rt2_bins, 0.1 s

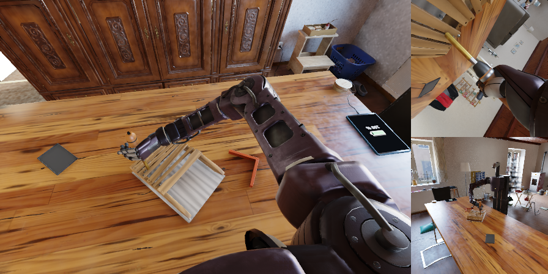R 532 70 185, 65 76 -11, -76 62 -19, 0, tips 16 59 94, 18 64 105, 4 35 101, -10 50 101, -22 75 92. Base. Head -24 53. Camera 119 -32 688, 55 -24 -80, -41 -91 0

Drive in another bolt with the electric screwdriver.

0 128 128 129 128 128 128 255 128 128 128 128 128 128 128 128 128 128 128 128 128 128 128 128 128 128 128 128
